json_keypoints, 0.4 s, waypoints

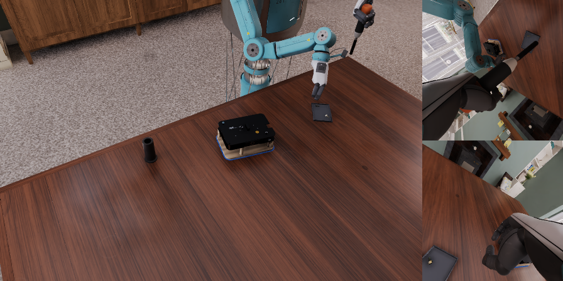R 560 -209 891, 3 -5 -100, 64 -77 5, 6, tips 17 32 106, 18 62 107, 6 44 74. L 551 45 1121, 95 -16 -27, 23 94 24, 0, tips 37 -65 102, 19 -34 73, 5 -34 72. Base. Camera 1164 -1133 1698, -57 40 -72, 57 82 0
{"right": {"points": [557.0, -203.8, 1011.2, 552.1, -199.2, 890.6, 568.8, -219.4, 892.1], "thumb": [17.3, 31.8, 106.4], "index": [17.9, 62.2, 107.5], "middle": [6.1, 43.8, 74.2]}, "left": {"points": [436.7, 64.9, 1153.7, 552.8, 54.6, 1123.5, 548.2, 35.7, 1118.7], "thumb": [36.8, -65.2, 101.7], "index": [19.3, -33.8, 73.5], "middle": [5.4, -33.7, 72.3]}, "base": [0.0, 0.0, 0.000]}

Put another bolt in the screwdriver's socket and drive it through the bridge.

{"right": {"points": [556.2, -204.5, 1011.6, 551.4, -199.7, 891.0, 568.2, -220.0, 892.4], "thumb": [17.4, 31.6, 106.5], "index": [17.3, 62.5, 107.9], "middle": [6.1, 43.8, 74.4]}, "left": {"points": [435.8, 64.1, 1155.3, 551.7, 53.9, 1124.5, 547.1, 35.0, 1119.7], "thumb": [34.0, -71.3, 98.3], "index": [21.5, -45.7, 55.5], "middle": [6.3, -42.6, 53.3]}, "base": [18.2, 72.9, 0.001]}
